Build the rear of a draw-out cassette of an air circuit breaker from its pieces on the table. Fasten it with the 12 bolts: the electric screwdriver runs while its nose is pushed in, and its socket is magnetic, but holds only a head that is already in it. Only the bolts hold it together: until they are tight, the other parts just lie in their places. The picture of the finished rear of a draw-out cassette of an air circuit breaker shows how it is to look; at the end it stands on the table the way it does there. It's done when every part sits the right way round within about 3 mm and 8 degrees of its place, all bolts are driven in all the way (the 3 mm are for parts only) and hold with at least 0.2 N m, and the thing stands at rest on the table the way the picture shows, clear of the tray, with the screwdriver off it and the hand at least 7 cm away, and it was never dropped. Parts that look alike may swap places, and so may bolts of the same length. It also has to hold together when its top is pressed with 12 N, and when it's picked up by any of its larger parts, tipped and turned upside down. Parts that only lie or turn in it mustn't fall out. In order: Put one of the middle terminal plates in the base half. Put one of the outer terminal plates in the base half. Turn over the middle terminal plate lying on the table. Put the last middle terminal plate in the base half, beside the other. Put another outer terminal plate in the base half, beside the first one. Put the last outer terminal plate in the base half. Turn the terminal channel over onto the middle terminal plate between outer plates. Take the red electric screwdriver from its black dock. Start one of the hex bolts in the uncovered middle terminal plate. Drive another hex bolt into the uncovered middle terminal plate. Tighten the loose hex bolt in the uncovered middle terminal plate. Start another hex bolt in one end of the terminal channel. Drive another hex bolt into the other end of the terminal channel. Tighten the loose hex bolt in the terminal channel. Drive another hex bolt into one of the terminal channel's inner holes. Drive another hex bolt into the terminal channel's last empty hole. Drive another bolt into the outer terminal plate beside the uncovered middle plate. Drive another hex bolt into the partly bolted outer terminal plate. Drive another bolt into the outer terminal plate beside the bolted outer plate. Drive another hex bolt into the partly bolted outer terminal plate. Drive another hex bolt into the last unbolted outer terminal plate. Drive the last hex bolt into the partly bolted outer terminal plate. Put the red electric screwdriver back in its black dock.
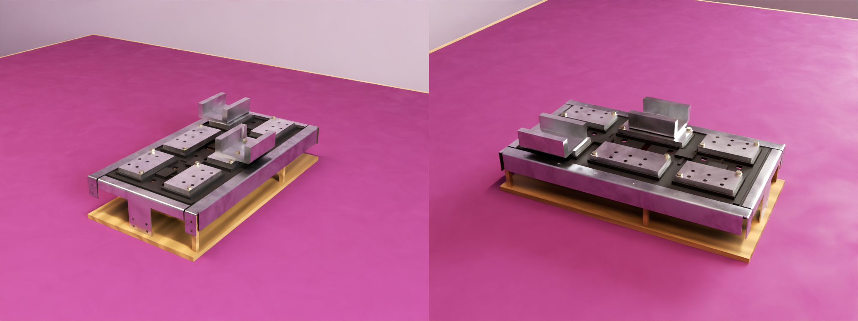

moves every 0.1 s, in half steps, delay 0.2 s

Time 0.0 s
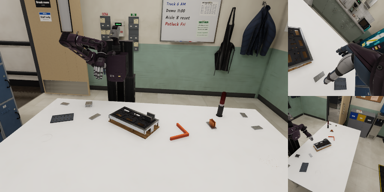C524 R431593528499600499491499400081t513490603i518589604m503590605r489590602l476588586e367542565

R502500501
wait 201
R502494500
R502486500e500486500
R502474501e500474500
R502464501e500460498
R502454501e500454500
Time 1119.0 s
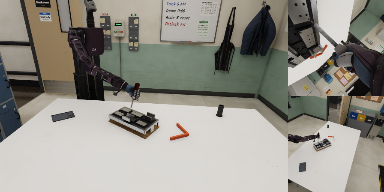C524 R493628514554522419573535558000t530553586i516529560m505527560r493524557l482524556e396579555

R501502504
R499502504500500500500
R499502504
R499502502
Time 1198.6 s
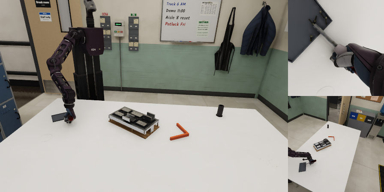C524 R372669495449568448567570525000t530553586i516529560m504528560r493524557l482524555e344583550

R487498505500510498500
R478498501498516499500i502509486
R474498502498520499500
R476500502498520500500m500511490
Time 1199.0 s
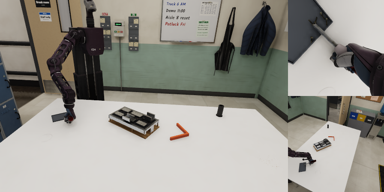C524 R371670496447569450568569524000t530553586i516529560m504527560r493524557l482524555e344583550

R484500504
hold
R500500502498500499500
hold
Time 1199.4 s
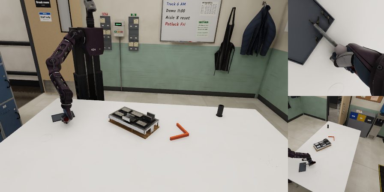C524 R366670496441569457570570515000t530553586i517529560m504527560r493524557l482524555e343583550

hold
hold
Ri501509486
Rl498510482
hold
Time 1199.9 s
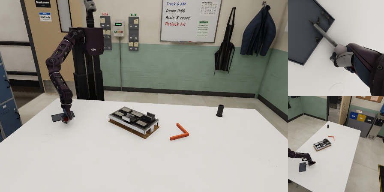C524 R366670496442569457570569516000t530553586i516529560m505527560r493524557l481524555e343583550

hold
hold
hold
hold
Rl500511482
hold
Rl500511481
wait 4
Ri501510486
hold
R500498502
Rm500511490
R499496504
R500496508498498500500
R500498510498496500500
R503498512498494499500
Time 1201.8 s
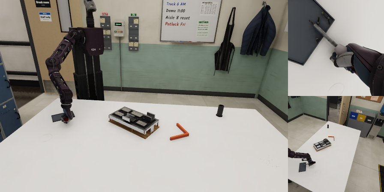C524 R366669496442569457570569515000t530553586i516529560m505528560r493524557l482524555e342583550

R505498511498494499500
R505498511500494500500
R503498512500494500500
R503496512498492499500
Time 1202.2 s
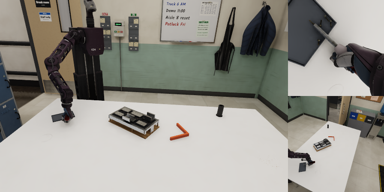C524 R366669498443569455570569518000t530553586i516529560m505527560r493524557l482524555e340582550

R503496514498494499500
hold
hold
R500498502
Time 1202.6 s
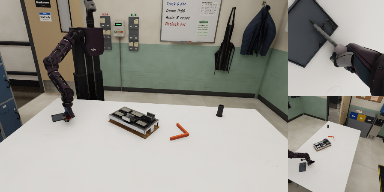C524 R367669500445568452569569521000t530553586i516529560m505528560r493524557l482524555e338582551

hold
hold
hold
hold
hold
hold
Rr499511489
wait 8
Ri501510487
hold
hold
hold
R503500503
R502500508500498500500
R501498512
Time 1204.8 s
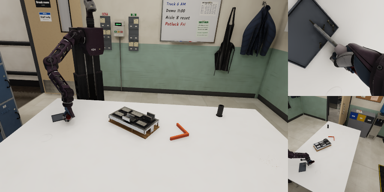C524 R366669500445569452569570521000t530553586i516529560m505528560r493524556l482524555e338582551

R499498513498496499500
R499498513
R501498512
R500498510500498500500
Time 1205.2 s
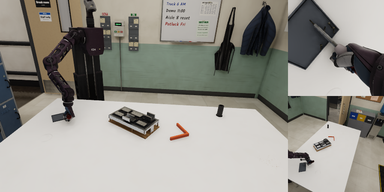C524 R367669502446569451568570522000t530553586i516529560m505528560r493524556l482524555e337581551

R500496510
R498496511498498499500
Ri502509486l499511482
hold
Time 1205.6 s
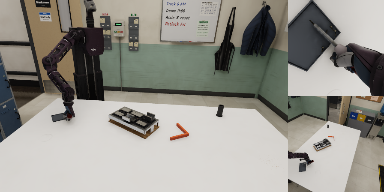C524 R367669504447569451568569524000t530553586i516529560m505528560r493524556l482524555e336581551

hold
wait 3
Ri501509486
hold
hold
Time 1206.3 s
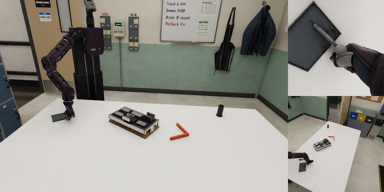C524 R366669505447569450568569523000t530553586i517529560m504528560r492524556l482524555e335581551

hold
Rm499510490
hold
hold
Rr498511489
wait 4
R501498504
Rm500510490
R502498508500498500500
R502498510
R501498512498496500500
R501498514r499511489
R501498512
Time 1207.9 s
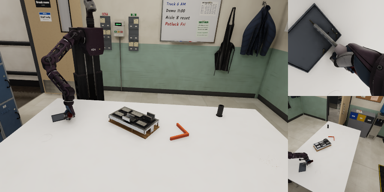C524 R367669506448569449568569524000t530553586i517529560m504527560r492524556l482524555e334581552

R500498510500498498500
R499498506
Ri501509486
hold
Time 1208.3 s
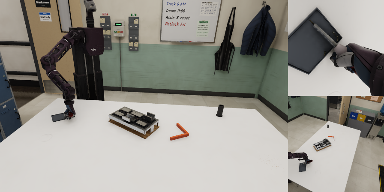C524 R366669508449568448567570525000t530553586i517529560m504527560r493524556l482524555e333580552

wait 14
Rm500511490
R497498503500504498500
R490498502500512498500
R488498503500512500500
R491498504499508502500
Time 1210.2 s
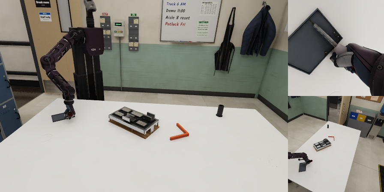C524 R366669508448569449568569524000t530553586i516529560m505528560r493524556l482524555e333580552

R497498503497504503500
R502500500
R502500500497502505500
R500498500496504511500
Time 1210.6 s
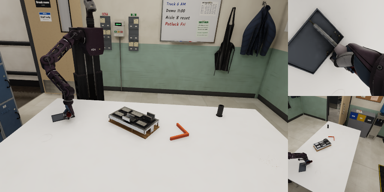C524 R364669508444568452568570520000t530553586i516529560m505528560r493524556l482524555e332580552

R498498500497504513500r499512489
R499500502496504511500
R499498504496504507500
R499492506491504504500
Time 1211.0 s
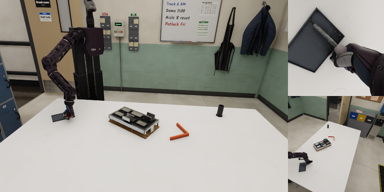C524 R364669508439563453563575518000t530553586i516529560m505528560r493524556l482524555e335581552

R499496504493502504500
R500502500499500504500l498510481
R501506498502500508500
R500500498499504513500
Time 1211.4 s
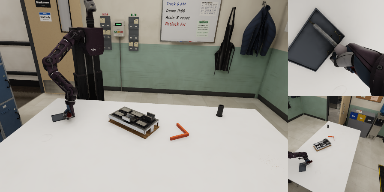C524 R363669508435559452561578514000t530553586i516529560m505528560r493524556l482524555e335582552

R498494500495504512500
R499494502492504508500
R499494506491502504500
R499496506491502504500l500511481
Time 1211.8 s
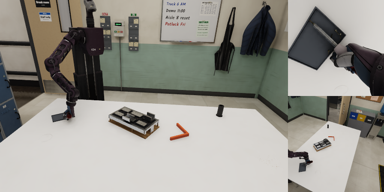C524 R363669508430554454555583513000t530553586i516529560m505528560r493524556l481524555e339584552

R499500502495502503500
R502506500503502505500
R503504497504502507500
R501498498496504511500
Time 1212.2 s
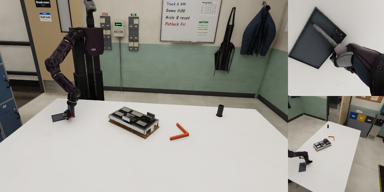C524 R362668508427550453552585510000t530553586i516529560m505527560r493524556l482524555e340584552

R500492502491504512500
R497492505490504509500
R499496506491502506500
R497500505495502505500
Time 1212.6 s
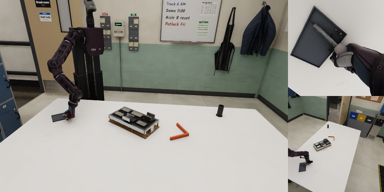C524 R362668508422544455545589508000t530553586i516529560m505527560r493524556l482524555e344586552

R500502502499502504500
R501504498501500504500
R503502497499500506500
R502496500495504512500
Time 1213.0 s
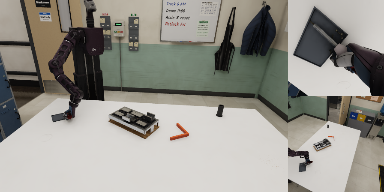C524 R362668508420540455542591507000t530553586i516529560m505527560r493524556l482524555e345586552

R500494502493504512500
R499496502492504508500
R499498504493502506500
R497498507493502506500
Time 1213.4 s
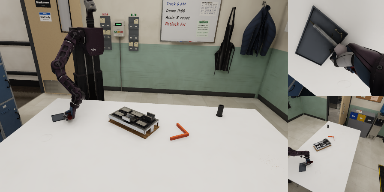C524 R362668508417533456535594505000t530553586i516529560m505527560r493524556l482524555e349588552

R499498504493502506500
R499500502493502506500r498511490
R500500502495502505500
hold
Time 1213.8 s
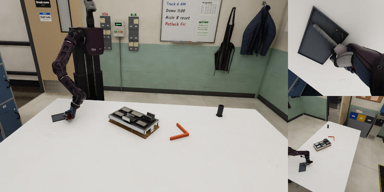C524 R361667508414529457531595502000t530553586i516529560m505527560r493524556l482524555e350589552

hold
Rl500511481
hold
Re486538534
hold
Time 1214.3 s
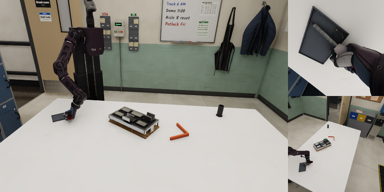C524 R361667508413527458529596501000t530553586i516529560m505527560r492524557l482524555e352589553

hold
hold
Ri501510486
Rr499511489
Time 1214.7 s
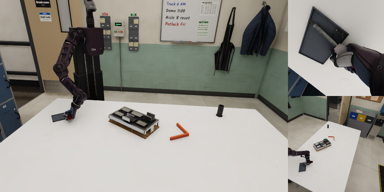C524 R361667508413527458529596501000t530553586i516529560m505527560r492524557l482524555e351594557

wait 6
Rm499511490l499511482
R500494500i501510487
R502488500
R503482495496498499500e492480483
R503476495e494468475
R503472497e495464472
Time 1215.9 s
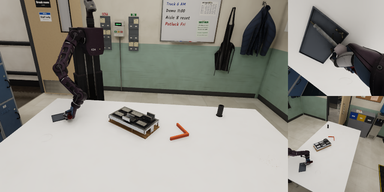C524 R361666508413526457529596501000t530553586i516529560m504528560r493524557l482524555e350594556

R502474500e496466476
R500482500
R500490500
hold
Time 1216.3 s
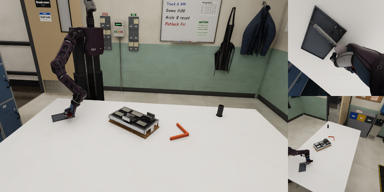C524 R362662507414526456529596500000t530553586i516529560m504528560r493524557l482524555e349587552

hold
hold
Ri501509486m500510490
Rl499510482
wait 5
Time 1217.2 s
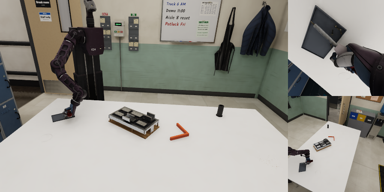C524 R362661507414526456529596500000t530553586i516529560m505528560r493524557l482524555e349586551

hold
hold
hold
hold
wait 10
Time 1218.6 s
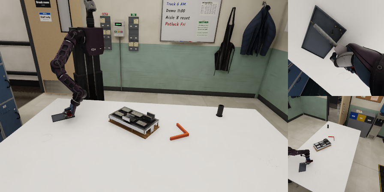C524 R362661507414526456529596500000t530553586i516529560m505528560r493524557l482524555e349586551

hold
hold
hold
hold
hold
Ri501509485
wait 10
Rm500510490
hold
Rl500511481
Ri502509486
R500496502501500498500
R500494502501500494500
R500492502499500488500e483482490
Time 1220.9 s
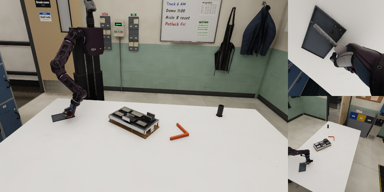C524 R362661507414526456529596500000t530553586i517529560m505527560r493524557l482524555e349586551

R500490502498502482500
R500486502498502476500l499511482
R497484503499500469500
R495482503498500466500
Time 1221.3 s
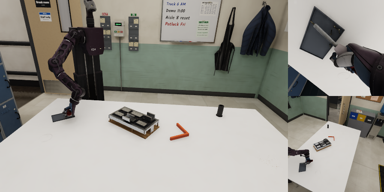C524 R362660507416533457537593499000t530553586i517529560m505527560r493524557l483524555e346583550

R495482503497500462500i501509486
R500480502497500462500
R509478502496496464500
R523476503494492466500
